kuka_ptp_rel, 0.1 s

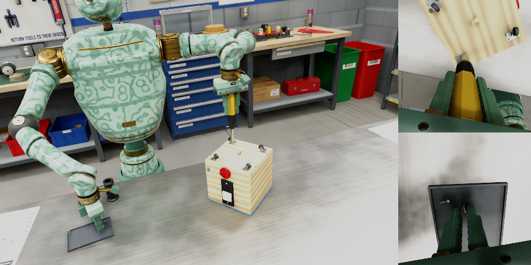R joints 65 23 -92 66 92 -79 -38, 504 -159 17, 0 0 -100, 95 32 0, 9. L joints 97 71 -87 109 131 -115 77, 424 371 317, -1 0 -100, 0 -100 0, 28. Torso joints 378. Base. Camera 1318 51 730, -87 19 -46, 26 96 -9

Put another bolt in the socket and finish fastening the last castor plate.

R: GRIP(9.4)
L: GRIP(0.0)
